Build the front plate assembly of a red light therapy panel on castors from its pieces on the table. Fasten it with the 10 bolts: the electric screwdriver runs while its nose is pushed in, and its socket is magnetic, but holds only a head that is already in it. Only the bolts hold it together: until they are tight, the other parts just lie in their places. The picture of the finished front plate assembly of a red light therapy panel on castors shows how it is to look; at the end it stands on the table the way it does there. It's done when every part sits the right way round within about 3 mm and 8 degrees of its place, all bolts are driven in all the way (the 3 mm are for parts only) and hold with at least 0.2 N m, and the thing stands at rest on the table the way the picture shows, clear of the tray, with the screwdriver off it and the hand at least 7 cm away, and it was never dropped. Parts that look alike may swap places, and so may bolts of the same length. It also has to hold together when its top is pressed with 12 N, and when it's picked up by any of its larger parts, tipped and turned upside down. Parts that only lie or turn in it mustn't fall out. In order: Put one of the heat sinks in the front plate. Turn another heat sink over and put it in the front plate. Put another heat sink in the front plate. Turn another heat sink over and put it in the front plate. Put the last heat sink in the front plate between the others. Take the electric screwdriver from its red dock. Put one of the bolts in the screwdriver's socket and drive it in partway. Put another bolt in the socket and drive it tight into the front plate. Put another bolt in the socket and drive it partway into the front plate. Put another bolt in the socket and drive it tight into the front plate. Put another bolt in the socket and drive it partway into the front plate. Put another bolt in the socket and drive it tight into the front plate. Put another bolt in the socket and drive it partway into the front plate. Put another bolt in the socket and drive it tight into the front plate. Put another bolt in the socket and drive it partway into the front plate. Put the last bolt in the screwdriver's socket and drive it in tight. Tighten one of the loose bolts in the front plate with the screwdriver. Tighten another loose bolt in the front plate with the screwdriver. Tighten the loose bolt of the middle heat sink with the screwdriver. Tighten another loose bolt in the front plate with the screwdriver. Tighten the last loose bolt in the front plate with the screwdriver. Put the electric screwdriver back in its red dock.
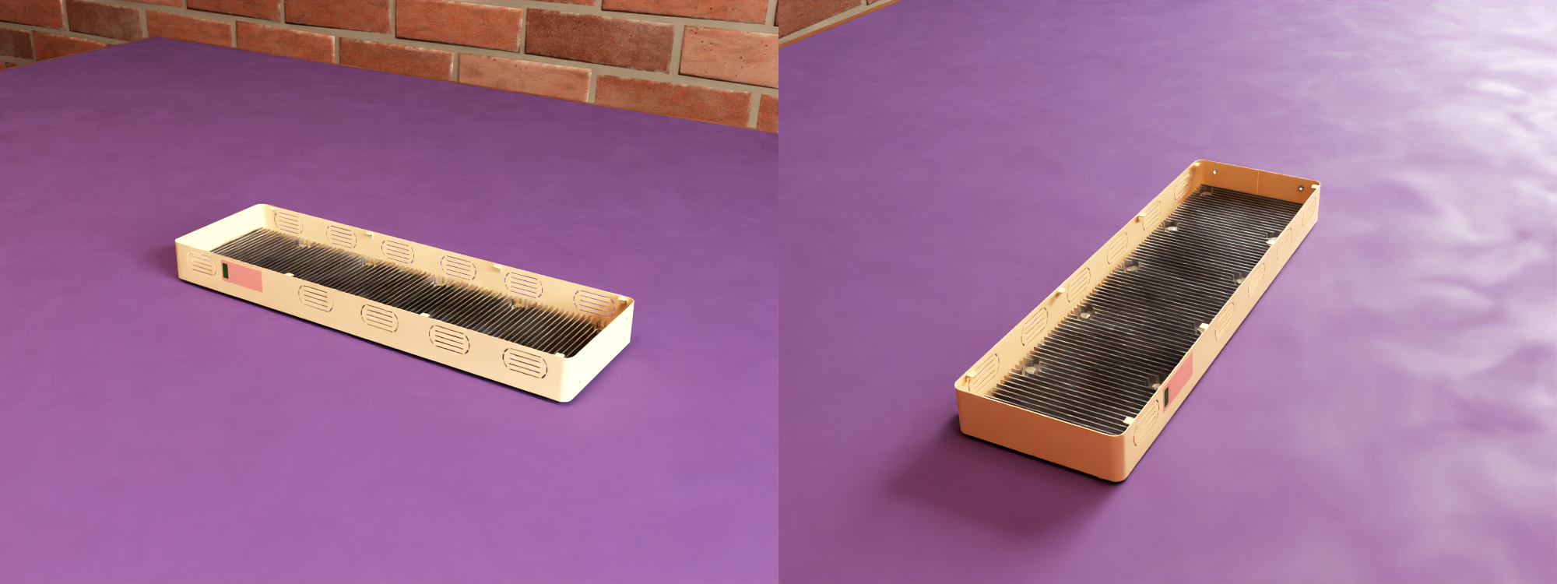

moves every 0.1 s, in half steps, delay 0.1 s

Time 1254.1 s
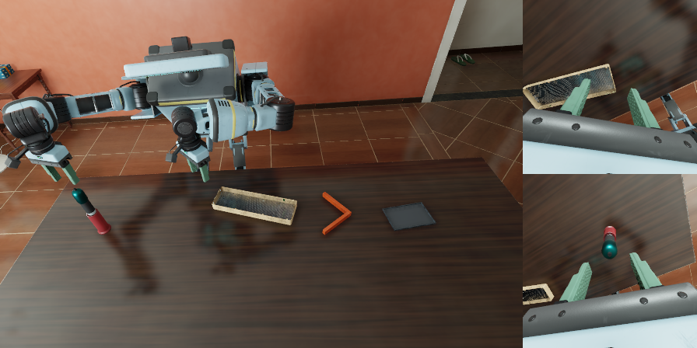C544 R334655416500600498403500526062e303629482 L435673432500600500430500572060e505635461

hold
hold
hold
hold
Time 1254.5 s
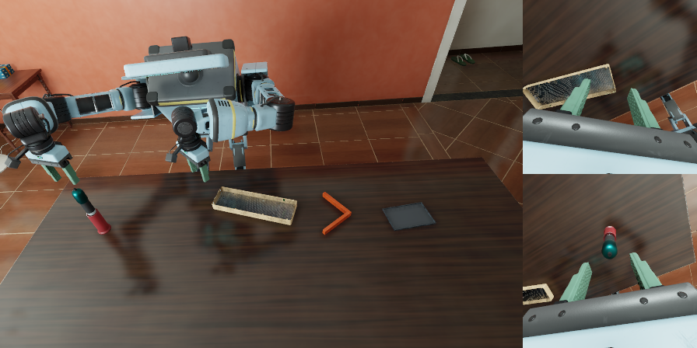C544 R334655416500600498403500526062e303629482 L435673432500600500430500572060e505635461

done
